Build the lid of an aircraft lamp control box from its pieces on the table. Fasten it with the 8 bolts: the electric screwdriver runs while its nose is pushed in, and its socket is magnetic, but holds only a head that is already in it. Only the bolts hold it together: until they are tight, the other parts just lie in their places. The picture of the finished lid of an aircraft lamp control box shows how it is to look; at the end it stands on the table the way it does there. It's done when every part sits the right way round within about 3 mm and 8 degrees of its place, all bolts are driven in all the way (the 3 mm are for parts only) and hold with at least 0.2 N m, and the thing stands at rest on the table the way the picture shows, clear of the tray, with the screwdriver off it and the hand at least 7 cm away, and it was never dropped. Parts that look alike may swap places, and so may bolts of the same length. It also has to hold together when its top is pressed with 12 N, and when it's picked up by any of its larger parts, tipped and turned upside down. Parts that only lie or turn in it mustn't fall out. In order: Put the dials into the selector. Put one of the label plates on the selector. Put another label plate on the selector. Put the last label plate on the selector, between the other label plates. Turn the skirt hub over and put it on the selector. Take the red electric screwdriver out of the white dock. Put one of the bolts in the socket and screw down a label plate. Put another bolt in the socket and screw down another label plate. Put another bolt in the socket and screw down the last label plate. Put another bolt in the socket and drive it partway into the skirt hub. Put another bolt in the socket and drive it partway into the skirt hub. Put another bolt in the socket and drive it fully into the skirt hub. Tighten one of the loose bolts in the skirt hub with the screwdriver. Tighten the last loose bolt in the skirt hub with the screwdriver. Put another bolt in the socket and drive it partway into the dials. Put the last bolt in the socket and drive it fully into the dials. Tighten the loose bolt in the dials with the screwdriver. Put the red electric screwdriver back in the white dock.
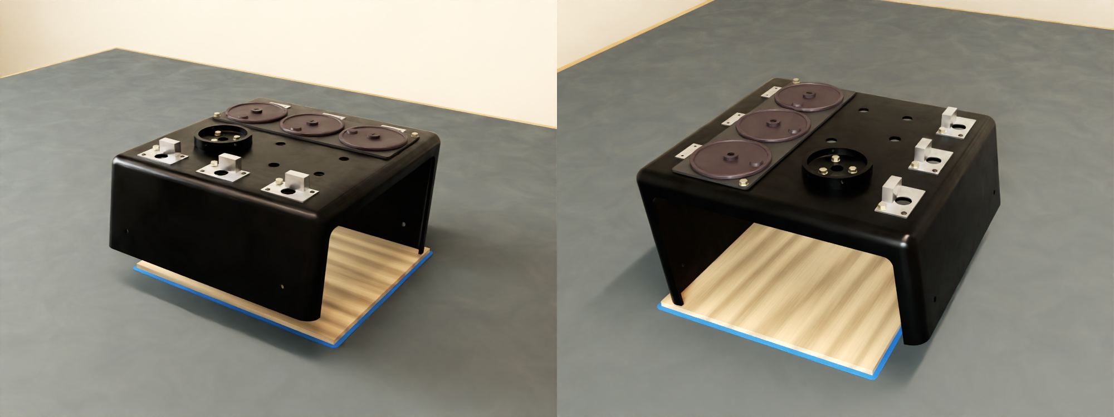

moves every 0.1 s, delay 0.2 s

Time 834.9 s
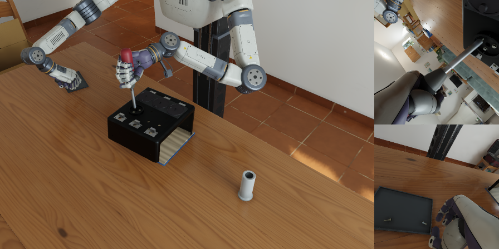C541 R367705546489598516598508521004t517533607i518560608m507543574r490540566l479539560e389638596 L448642462479506403595480478000t536435602i520465573m505467572r491471569l479472567e556662498

L499500499
L500500498l498487479
L501499498
L502499499
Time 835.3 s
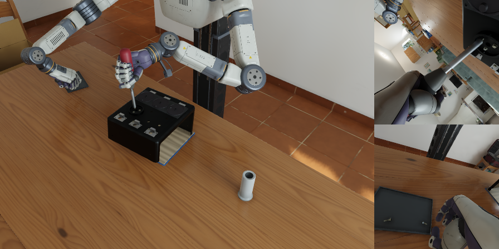C541 R367705547489598516598508521004t517533607i518560608m507543574r490540566l479539560e389638596 L447642462478507403595479477000t536435602i520465573m505467572r491472569l479472567e555661498

L502499500l499487479
L502499501m500487487
hold
hold
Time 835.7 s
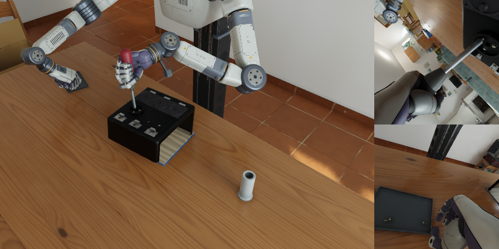C541 R367705546489598516598508521004t517533607i518560608m507543574r490540566l479539560e389638597 L447642462478507403595480477000t536435602i520465573m505467572r491472569l479472567e556661498

L501500500
hold
hold
hold
